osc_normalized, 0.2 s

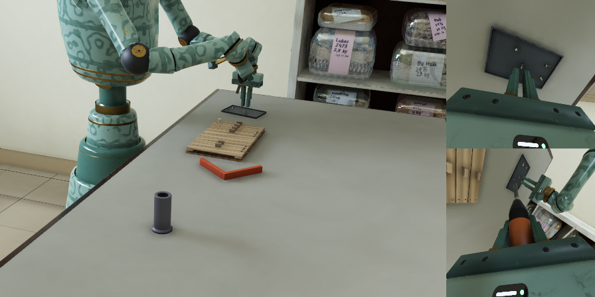R 488 0 213, 7 84 -54, -61 46 64, 37. L 436 253 35, -1 0 -100, -100 8 1, 10. Base. Camera 902 -1881 643, -23 91 -34, 96 27 6

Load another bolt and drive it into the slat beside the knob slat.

[0.000, 0.000, 0.000, 0.000, 0.000, 0.000, 1.00, 0.000, 0.004, -0.032, -0.005, -0.005, 0.000, 0.82, 0.000, 0.000, 0.000]
